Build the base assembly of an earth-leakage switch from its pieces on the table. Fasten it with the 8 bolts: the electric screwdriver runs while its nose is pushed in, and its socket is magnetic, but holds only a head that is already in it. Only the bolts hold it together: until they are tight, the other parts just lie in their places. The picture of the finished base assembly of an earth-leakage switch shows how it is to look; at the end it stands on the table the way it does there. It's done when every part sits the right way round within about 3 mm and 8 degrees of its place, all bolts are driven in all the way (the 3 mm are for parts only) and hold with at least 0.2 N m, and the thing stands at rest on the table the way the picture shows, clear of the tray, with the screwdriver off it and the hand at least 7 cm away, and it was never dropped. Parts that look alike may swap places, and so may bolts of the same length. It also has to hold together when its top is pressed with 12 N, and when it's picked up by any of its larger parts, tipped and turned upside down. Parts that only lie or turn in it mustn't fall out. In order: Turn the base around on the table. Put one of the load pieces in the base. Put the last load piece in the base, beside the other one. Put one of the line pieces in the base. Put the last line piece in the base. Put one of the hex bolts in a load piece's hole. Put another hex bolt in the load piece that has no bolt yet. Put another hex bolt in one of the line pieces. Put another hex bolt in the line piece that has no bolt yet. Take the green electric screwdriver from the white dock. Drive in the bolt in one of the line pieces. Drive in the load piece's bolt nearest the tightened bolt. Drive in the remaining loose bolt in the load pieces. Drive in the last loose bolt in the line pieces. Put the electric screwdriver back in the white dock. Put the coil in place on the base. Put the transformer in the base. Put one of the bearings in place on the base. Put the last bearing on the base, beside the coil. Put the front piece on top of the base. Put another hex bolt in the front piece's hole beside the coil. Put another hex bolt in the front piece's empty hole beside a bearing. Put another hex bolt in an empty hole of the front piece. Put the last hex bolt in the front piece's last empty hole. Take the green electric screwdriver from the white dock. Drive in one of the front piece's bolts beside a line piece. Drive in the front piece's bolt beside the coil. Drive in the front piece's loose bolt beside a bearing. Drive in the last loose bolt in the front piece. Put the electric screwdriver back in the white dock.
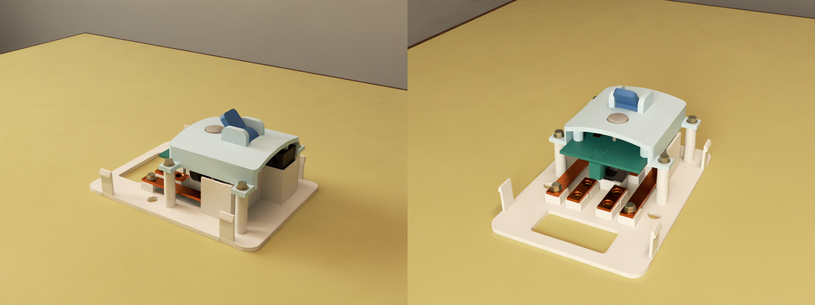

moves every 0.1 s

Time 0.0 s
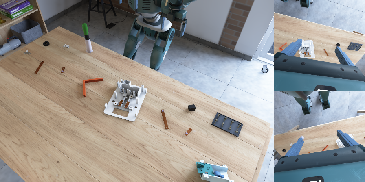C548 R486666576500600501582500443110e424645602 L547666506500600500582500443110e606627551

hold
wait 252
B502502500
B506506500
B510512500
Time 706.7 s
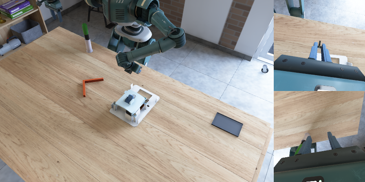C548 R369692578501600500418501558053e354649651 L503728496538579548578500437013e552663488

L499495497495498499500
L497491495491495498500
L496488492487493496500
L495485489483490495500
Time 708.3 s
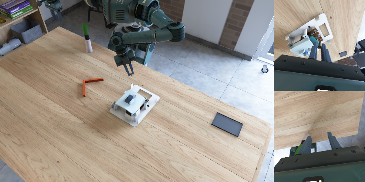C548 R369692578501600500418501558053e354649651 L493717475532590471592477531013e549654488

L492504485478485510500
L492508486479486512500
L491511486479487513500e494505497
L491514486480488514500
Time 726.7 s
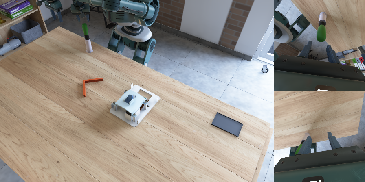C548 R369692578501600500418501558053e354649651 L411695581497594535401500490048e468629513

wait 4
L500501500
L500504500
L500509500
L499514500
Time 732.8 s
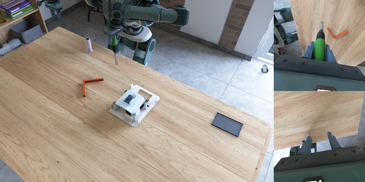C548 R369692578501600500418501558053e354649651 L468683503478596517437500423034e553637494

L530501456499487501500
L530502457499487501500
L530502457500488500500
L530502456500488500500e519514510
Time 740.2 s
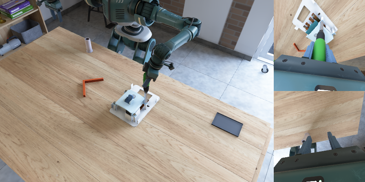C548 R368692579501600500418501558053e354649651 L511701443466594502491499400034e573658503

L500508500
L500510499
hold
L500511499
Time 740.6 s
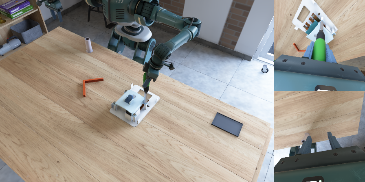C548 R368693579501600500418501558053e354649651 L511701443466594502491499400034e573658503

hold
hold
hold
L499511500
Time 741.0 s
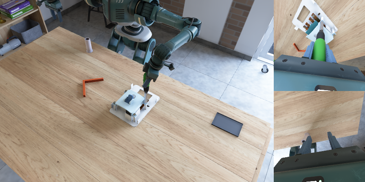C548 R368693579501600500418501558053e354649651 L511702443466594502491499400034e573658503

hold
hold
L500511499
hold
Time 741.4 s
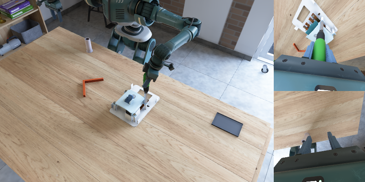C548 R368693579501600500418501558053e354649651 L511702443466594502492499400034e573658503

hold
L500511500
hold
L500511500
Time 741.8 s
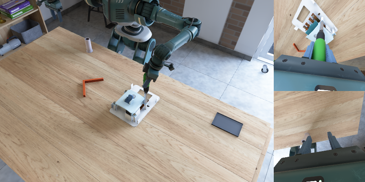C548 R368692579501600500418501558053e354649651 L511702443466594501492498400034e573658503

L499511499
L499511499
hold
L500511500
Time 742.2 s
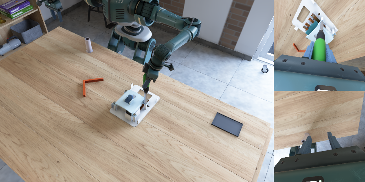C548 R368692579501600500418501558053e354649651 L511703443466594502491499400034e573658503

hold
hold
hold
hold
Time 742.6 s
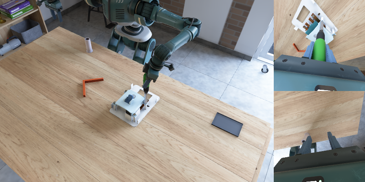C548 R368692579501600500418501558053e354649651 L511703443466594501492498400034e573658503

hold
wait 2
L500509499
L500507499
L500504500
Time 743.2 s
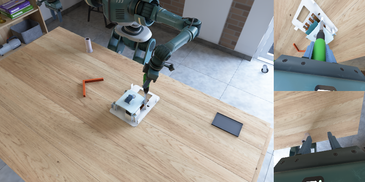C548 R368693579501600500418501558053e354649651 L511703443465594502491499400034e573658503

L499500500
L499493499
L499486498
L497476496
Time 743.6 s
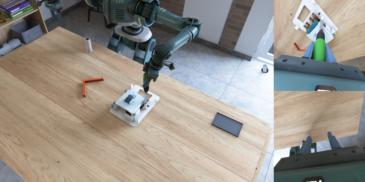C548 R369692578501600500418501558053e354649651 L511699442465594503491500400034e572658503

L494467494
L490465488
L486466481
L481475474
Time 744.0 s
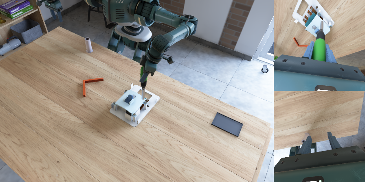C548 R369692578501600500418501558053e354649651 L506685436465594502491499400034e566651498

L478487470500500499500
L478503469
L480515472500500500500e465495484
L486521479
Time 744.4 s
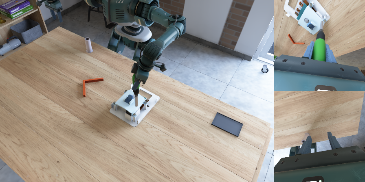C548 R369693578501600500418501558053e354649651 L497688424466594503491500400034e550646490

L491521487500500500500
L496516494
L498509497
L500503499
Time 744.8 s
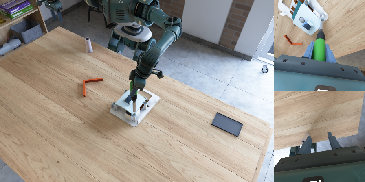C548 R369692578501600500418501558053e354649651 L495694421466594503491500400034e545648488

hold
hold
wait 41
L500502500
L500505500
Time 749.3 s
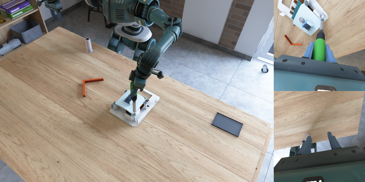C548 R369692578501600500418501558053e354649651 L495694421466594503491500400034e545649487

L500508500
L500510500
L500510500
L500507500
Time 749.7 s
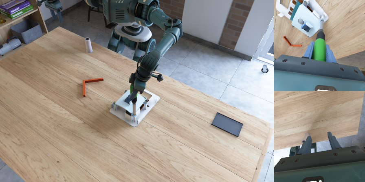C548 R369692578501600500418501558053e354649651 L495698421466594503491500400034e546650487

L500504500
L500504500
L500505500
L500505500
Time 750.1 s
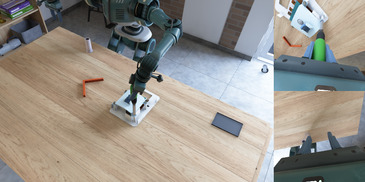C548 R368692578501600500418501558053e354649651 L495699421466594503491500400034e546651487

hold
hold
hold
hold
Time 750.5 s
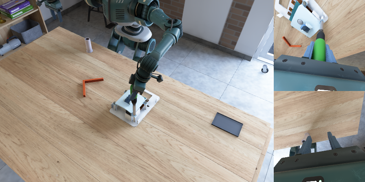C548 R369693578501600500418501558053e354649651 L495700421466594503491500400034e546651487

hold
hold
hold
L500501500
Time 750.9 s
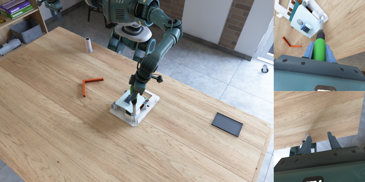C548 R369692578501600500418501558053e354649651 L495700421466594503491500400034e546651487

L500504500
L500507500
L500508500
L500508500
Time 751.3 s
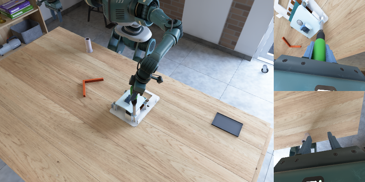C548 R369692579501600500418501558053e354649651 L495701421466594503491500400034e546651487

L500509500
L500510500
L500511500
L500512499
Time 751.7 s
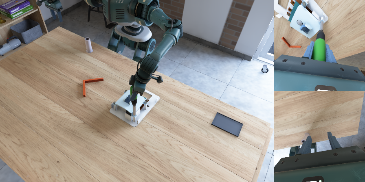C548 R369692579501600500418501558053e354649651 L495701421466594503491499400034e546651487

hold
hold
L500512500
hold
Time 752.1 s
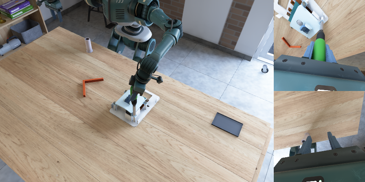C548 R369693579501600500418501558053e354649651 L495702421466594503491499400034e546652487

L500512499
L500512499
hold
L500512500
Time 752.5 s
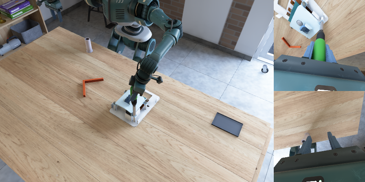C548 R368693579501600500418501558053e354649651 L495702421466594503491500400034e546652487

hold
L500512499
L500512499
hold
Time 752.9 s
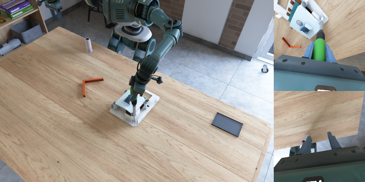C548 R368692579501600500418501558053e354649651 L495702421466594503491500400034e546652487

L500512500
hold
L500512500
L500512499
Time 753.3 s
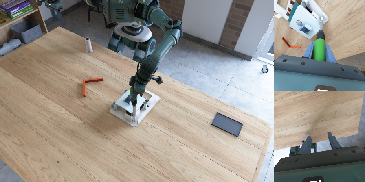C548 R369692579501600500418501558053e354649651 L495703421466594503491499400034e546652487

hold
hold
hold
L500511500
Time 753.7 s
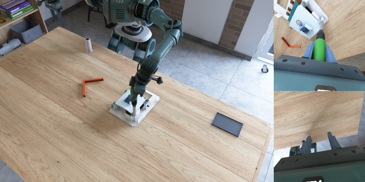C548 R369692579501600500418501558053e354649651 L495703421466594503492500400034e546652487

Le505530498
hold
L501512499
hold
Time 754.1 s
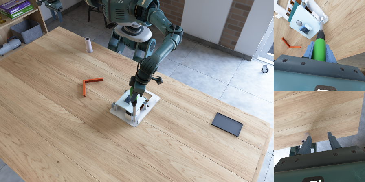C548 R369692579501600500418501558053e354649651 L495703421466594503491500400034e547659486

hold
hold
hold
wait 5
Le501509500
